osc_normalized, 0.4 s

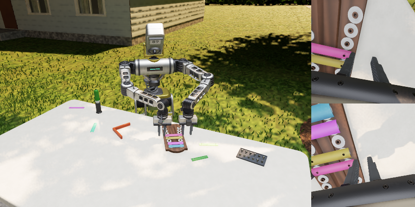R 537 -3 33, 1 -4 -100, -4 -100 4, 21. L 540 159 29, 0 -2 -100, 3 100 -2, 40. Base. Camera 1758 -150 835, -90 8 -43, 10 99 -2

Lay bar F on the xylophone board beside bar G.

[0.003, -0.033, 0.000, 0.000, 0.000, 0.000, 0.60, 0.005, 0.030, 0.005, 0.000, 0.000, 0.000, 0.27, 0.000, 0.000, 0.000]
